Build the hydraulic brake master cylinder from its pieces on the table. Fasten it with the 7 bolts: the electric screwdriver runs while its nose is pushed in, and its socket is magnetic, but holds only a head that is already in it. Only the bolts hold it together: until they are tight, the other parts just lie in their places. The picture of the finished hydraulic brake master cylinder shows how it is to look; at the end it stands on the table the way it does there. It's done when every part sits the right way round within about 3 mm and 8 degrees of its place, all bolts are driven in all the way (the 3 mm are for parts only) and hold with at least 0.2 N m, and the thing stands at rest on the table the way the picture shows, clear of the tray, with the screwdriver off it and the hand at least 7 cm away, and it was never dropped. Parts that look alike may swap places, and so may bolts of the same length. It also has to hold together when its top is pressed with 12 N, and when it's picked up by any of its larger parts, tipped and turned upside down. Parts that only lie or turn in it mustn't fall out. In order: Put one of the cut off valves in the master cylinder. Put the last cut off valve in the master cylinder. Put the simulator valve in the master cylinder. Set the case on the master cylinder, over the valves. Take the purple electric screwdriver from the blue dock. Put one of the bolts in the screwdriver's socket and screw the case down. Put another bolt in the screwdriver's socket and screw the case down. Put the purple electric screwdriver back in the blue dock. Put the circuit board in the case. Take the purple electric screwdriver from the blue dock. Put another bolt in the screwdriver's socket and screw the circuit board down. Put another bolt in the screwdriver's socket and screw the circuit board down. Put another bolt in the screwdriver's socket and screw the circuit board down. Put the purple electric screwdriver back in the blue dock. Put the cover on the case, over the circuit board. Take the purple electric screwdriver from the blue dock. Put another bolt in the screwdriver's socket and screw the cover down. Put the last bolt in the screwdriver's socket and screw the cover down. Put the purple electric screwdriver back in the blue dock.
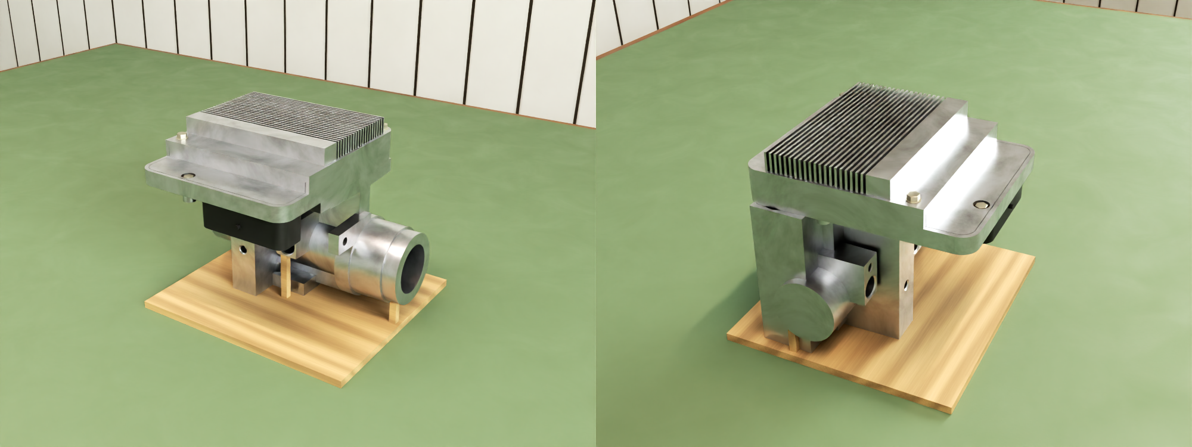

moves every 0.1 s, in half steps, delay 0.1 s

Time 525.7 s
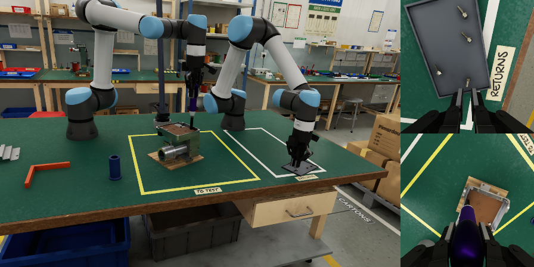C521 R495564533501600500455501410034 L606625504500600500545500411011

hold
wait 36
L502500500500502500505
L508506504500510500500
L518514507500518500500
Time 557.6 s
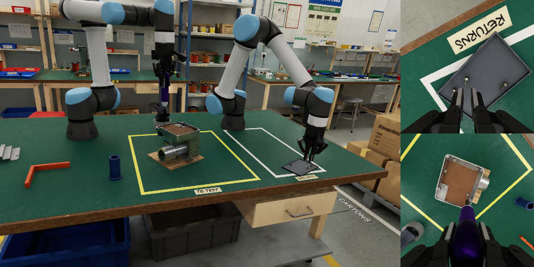C521 R465554527503600499455501411034 L625624515499600501401499512011

L500504500498500498500
hold
hold
hold
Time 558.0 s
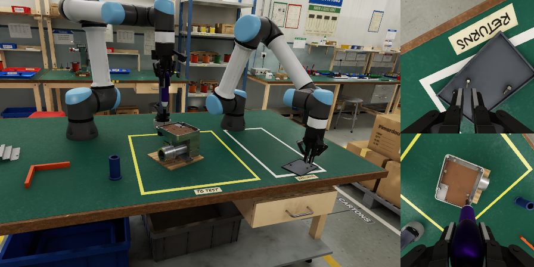C521 R465554527503600499455501411034 L625625515500600500401500512011

hold
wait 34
R500502500 L500502500500500500503
R500508500 L500508500500500500503
R500512500 L500514500500500500503
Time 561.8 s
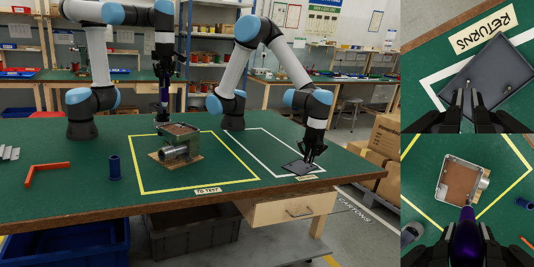C521 R465555527503600499455501411034 L625626515500600500401500512014

R500512500 L500516502500500500496
R502512502 L500514502
R500512502 L500514500
R500512502 L500512500
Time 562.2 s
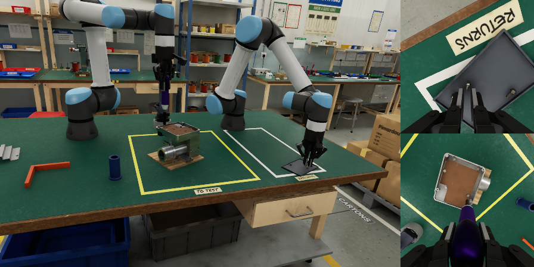C521 R465558527503600499455501411034 L625629515500600500401500512009

R500504500 L500506500
L500502500
hold
L500500500500500500503
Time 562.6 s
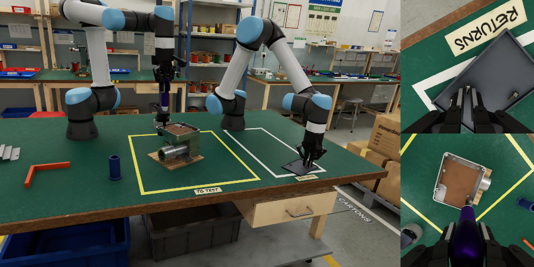C521 R465559527503600499455501411034 L625630515500600500401500512009

L500500500500500500503
L500500500500500500497
hold
hold
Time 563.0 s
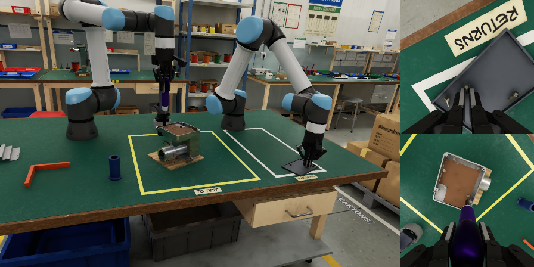C521 R465559527503600499455501411034 L625630515500600500401500512005

hold
hold
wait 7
R500502500 L500500498
R500504500 L498498496
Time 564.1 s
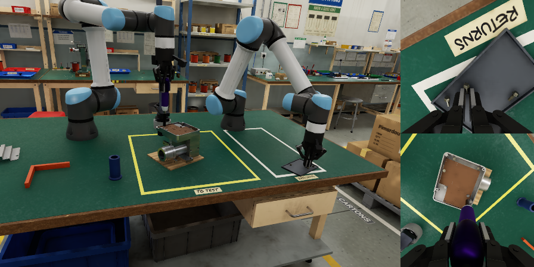C521 R465559527503600499455501411034 L625630515500600500401500512005

R500504500 L498498494
R500504500 L498500494
L500504498
L500504500
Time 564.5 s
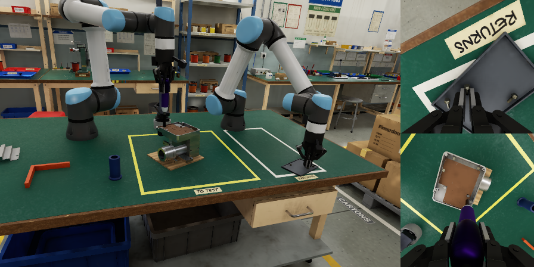C521 R465560527503600499455501411034 L624630514500600500401500512005

L500502500
hold
L500500500500500500495
hold
hold
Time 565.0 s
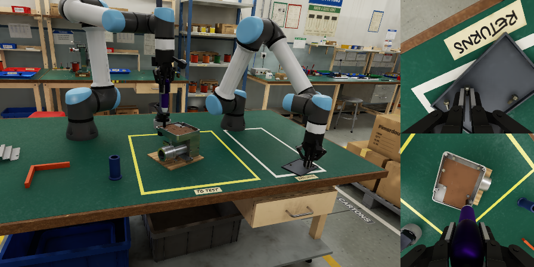C521 R465560527503600499455501411034 L624631514500600500401500512003

hold
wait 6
R500502500
R500506500
R500508500
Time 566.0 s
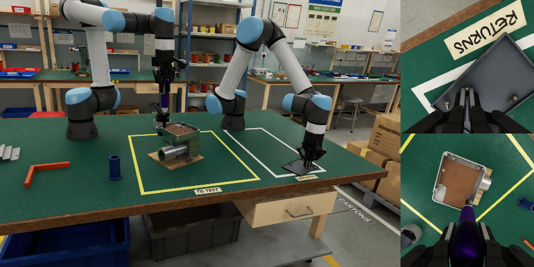C521 R465561527503600499455501411034 L624631514500600500401500512003

R500510500
R500510500
R500510500
hold
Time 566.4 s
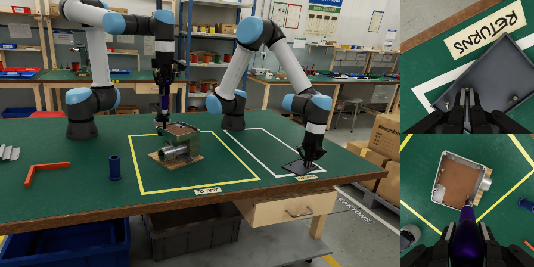C521 R465562527503600499455500411034 L624631514500600500401500512003

R500508500
hold
hold
R500508500
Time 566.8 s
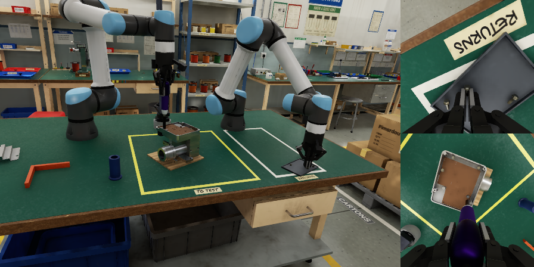C521 R465563527503600499455501411034 L624631514500600500401500512003

hold
R500508500
hold
R500510502
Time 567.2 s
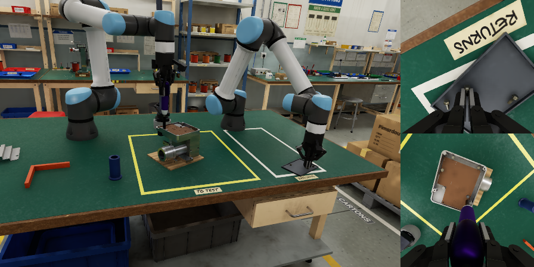C521 R465563527502600499455501411034 L624631514500600500401500512003

hold
hold
R500508500
hold
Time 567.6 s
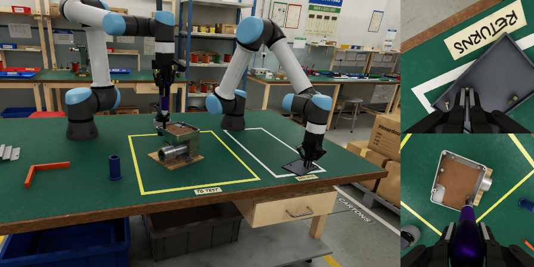C521 R465563527502600499455500411034 L624631514500600500401500512003

R500508500
R500510500
hold
hold
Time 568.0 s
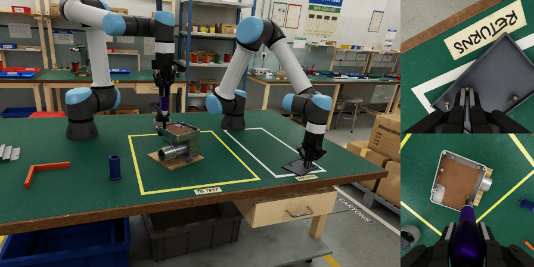C521 R465564527502600499455500411034 L624631514500600500401500512003

hold
hold
R500510500
hold
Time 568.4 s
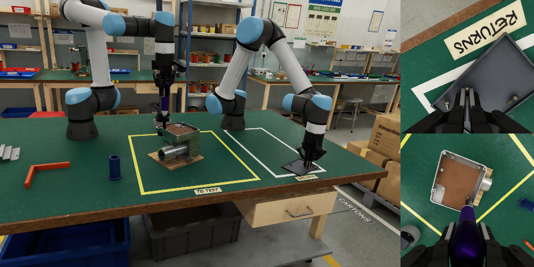C521 R465564527502600499455500411034 L624631514500600500401500512003

hold
hold
hold
R500510500
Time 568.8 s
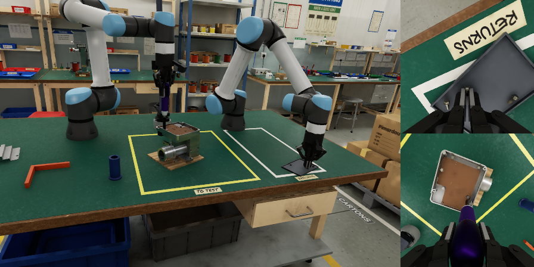C521 R465564527502600499455500411034 L624631514500600500401500512003

hold
hold
hold
hold
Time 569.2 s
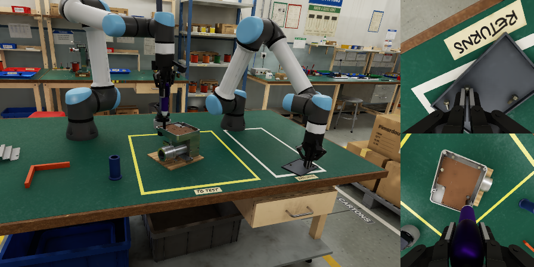C521 R465564527503600499456501410034 L624631514500600500401500512003

hold
hold
hold
hold
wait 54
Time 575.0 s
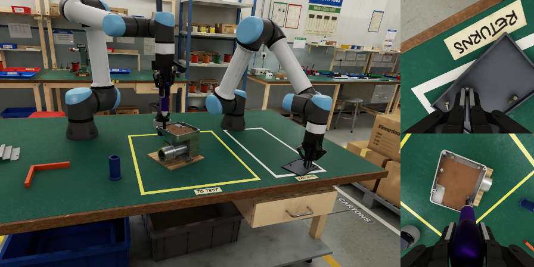C521 R465564527503600499455501411034 L624631514500600500401500512003

hold
hold
hold
hold
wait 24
